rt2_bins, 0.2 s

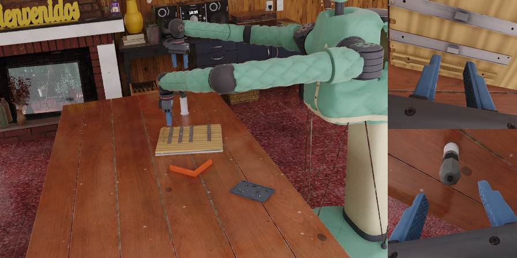R 674 -588 1040, 0 0 -100, 69 -72 0, 64. L 800 -267 850, 1 -1 -100, 21 98 0, 30. Camera 1000 1741 1659, -14 -91 -39, -98 19 -8

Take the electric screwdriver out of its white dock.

0 128 128 128 128 128 128 106 128 128 128 128 128 128 185
